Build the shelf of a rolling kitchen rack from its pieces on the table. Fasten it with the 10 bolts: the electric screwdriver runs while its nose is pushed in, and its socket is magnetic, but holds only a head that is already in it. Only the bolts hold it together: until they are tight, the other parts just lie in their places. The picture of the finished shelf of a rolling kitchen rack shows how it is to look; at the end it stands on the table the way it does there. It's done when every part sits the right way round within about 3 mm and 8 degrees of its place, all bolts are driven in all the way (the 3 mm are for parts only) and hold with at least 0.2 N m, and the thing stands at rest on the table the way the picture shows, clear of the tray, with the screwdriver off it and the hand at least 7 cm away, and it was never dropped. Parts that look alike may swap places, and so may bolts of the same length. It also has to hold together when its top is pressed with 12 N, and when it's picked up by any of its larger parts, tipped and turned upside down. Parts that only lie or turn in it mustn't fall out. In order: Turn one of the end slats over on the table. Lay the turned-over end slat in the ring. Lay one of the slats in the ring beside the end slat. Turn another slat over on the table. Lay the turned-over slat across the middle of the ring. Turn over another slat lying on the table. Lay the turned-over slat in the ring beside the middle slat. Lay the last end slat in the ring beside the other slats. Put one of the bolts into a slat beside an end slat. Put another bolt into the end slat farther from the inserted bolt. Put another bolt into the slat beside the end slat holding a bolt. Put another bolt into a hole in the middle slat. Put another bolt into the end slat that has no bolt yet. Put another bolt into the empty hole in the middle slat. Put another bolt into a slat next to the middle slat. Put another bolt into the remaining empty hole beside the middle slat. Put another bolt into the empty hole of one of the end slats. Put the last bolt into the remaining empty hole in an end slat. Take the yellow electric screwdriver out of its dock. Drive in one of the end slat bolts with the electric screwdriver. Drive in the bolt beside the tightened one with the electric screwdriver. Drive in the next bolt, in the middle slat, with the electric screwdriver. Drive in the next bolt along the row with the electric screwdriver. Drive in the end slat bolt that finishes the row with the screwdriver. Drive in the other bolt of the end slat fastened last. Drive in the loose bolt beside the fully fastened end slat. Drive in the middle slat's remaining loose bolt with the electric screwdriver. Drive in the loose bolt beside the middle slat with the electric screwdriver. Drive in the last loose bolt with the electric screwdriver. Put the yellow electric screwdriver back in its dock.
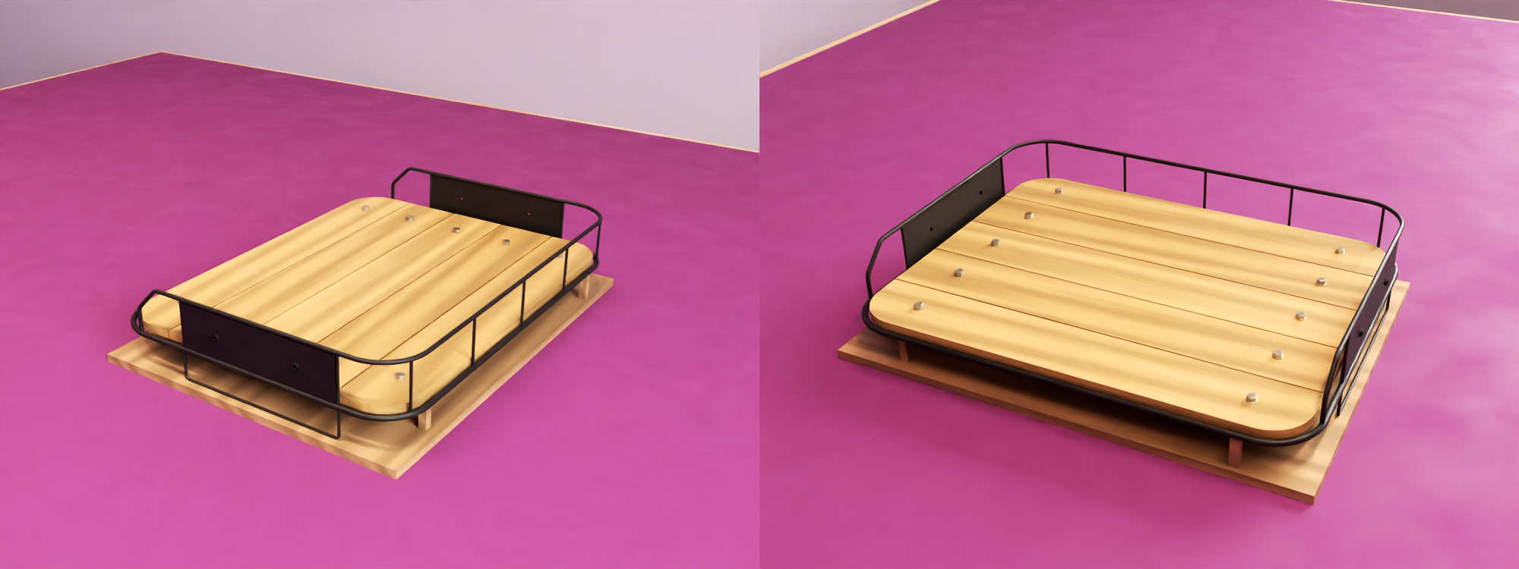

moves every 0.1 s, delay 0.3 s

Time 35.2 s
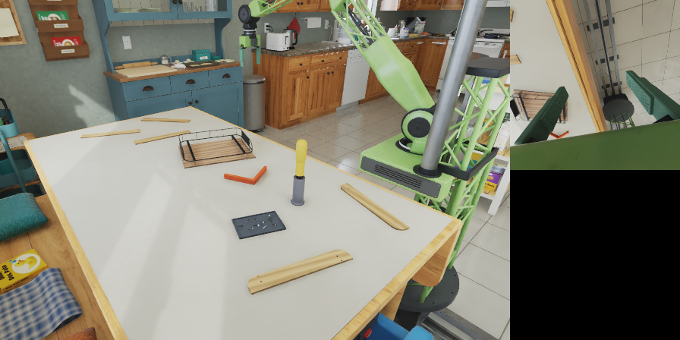C527 R496566700502600501576498565104e578471625

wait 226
R500496500
R500490500e500490500
R500482500e500480500
R500476500e500474500
R500473500e500471500
R500470500e500468500
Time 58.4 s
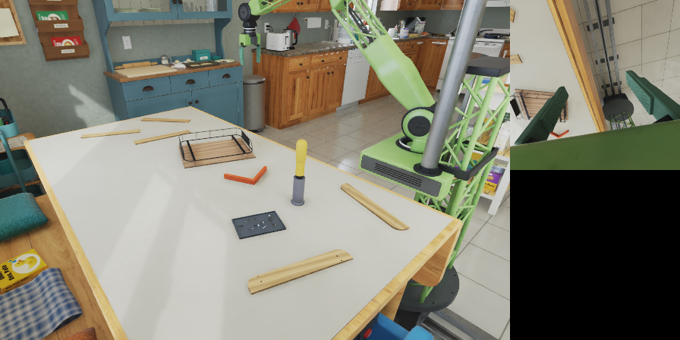C527 R496563700502600501576498565104e578470625

R500469500e499465501
R500470500e498464502
R500474500e497465503
R500480500e497469503
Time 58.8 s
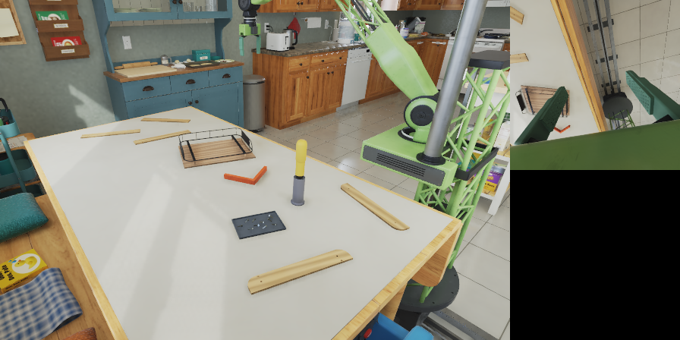C527 R496550700501600501576498565104e578459625

R499487501e496475503
Re497484503
hold
R500501500
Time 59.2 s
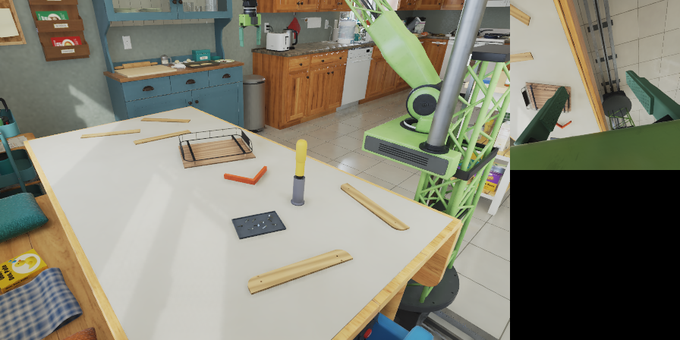C527 R496540700501600501576498565104e578449625

hold
hold
hold
hold
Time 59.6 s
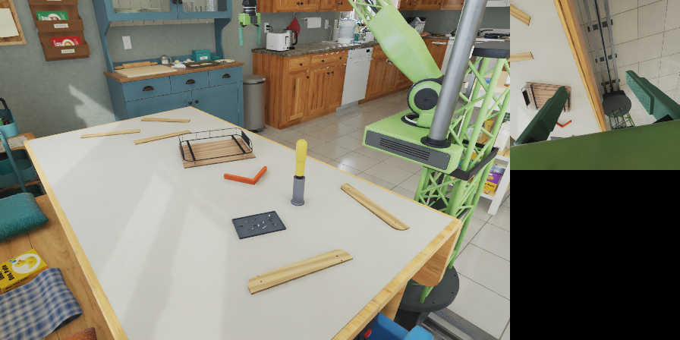C527 R495540700502600501576498565104e577445625

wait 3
B501500501
B503500507
B506500515
B509500525
B513500534
B517499542
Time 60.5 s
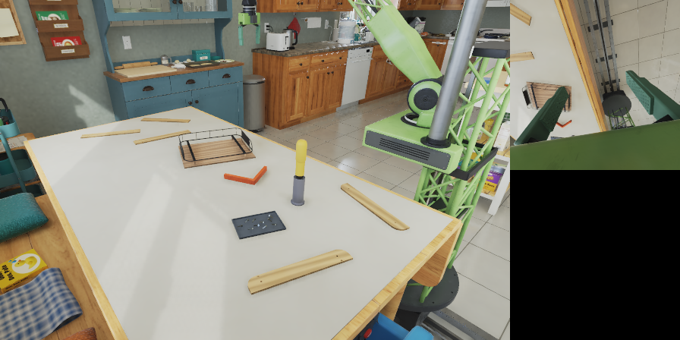C527 R494539700502600501576498565104e576445625

B521498549
B524497556
B527496563
B530495569
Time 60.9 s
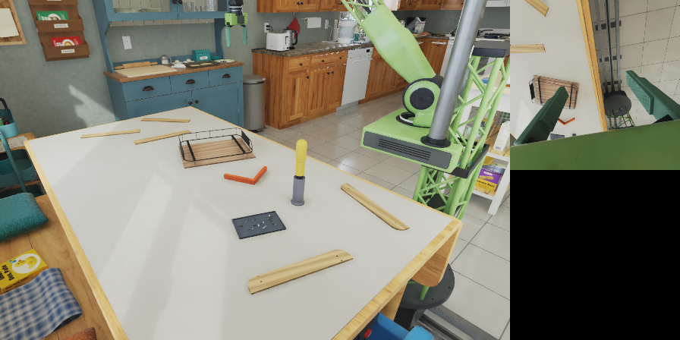C527 R475539685501600501569498572104e565445619

B532492573
B533490576
B534488579
B533485581
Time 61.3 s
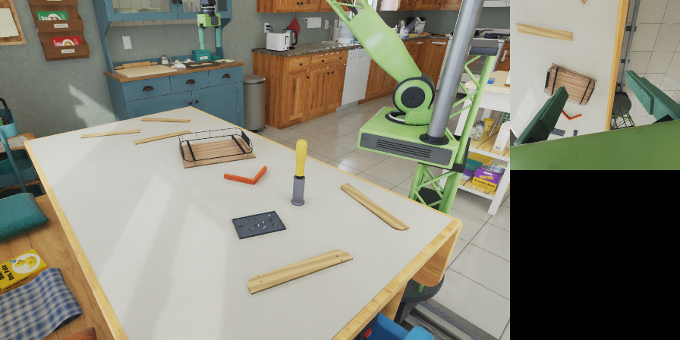C527 R444539655501600502554498584104e544445606

B533483582
B532482581
B530480579
B527478576
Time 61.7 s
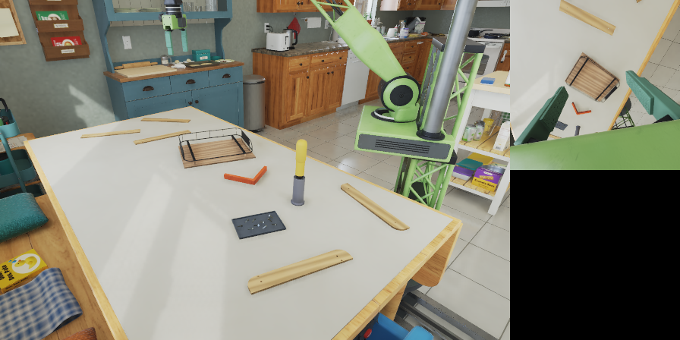C527 R414539611501600502533498594104e523445588

B524478573
B522479568
B519481563
B515482557
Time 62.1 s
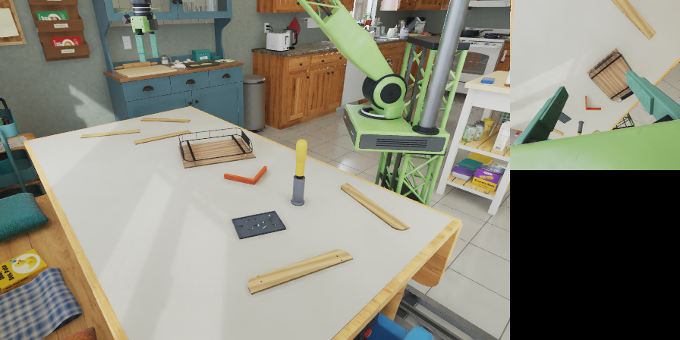C527 R399539564500600502509498600104e510445567

B512483549
B510486541
B507489533
B504491525
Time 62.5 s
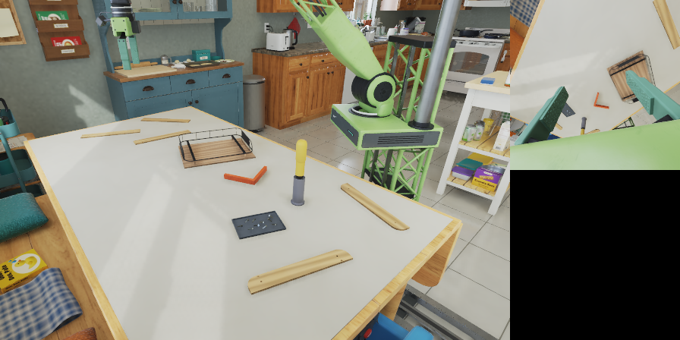C527 R397539525500600502490498599104e505445550

B503494516
B502498507
B501499505
B502496511
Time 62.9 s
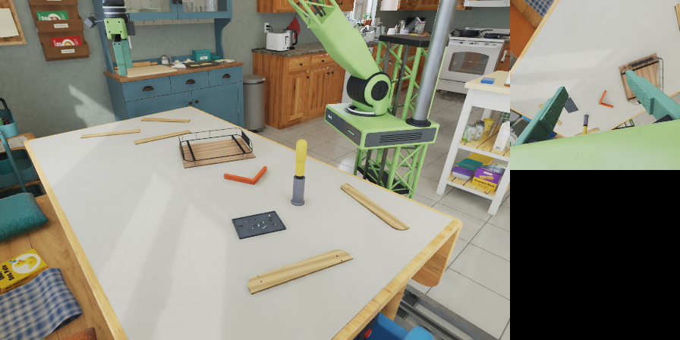C527 R401539504500600502479498598104e505445541

B504492522
B506488531
B507485540
B508482547
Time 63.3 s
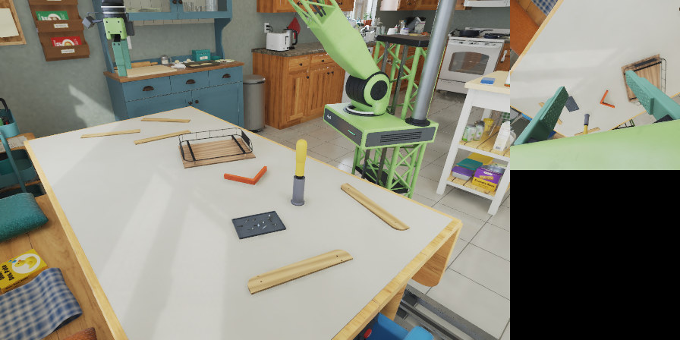C527 R401539500500600502477498597104e505445539

B509479555
B509475562
B509472567
B508469572
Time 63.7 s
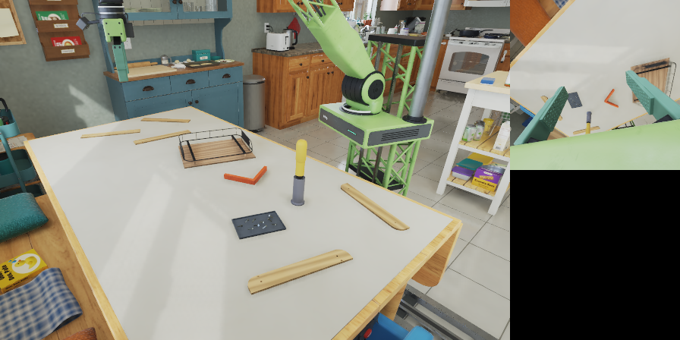C527 R408539479499600502466498594104e507445530

B507467576
B506465579
B503463580
B501463581
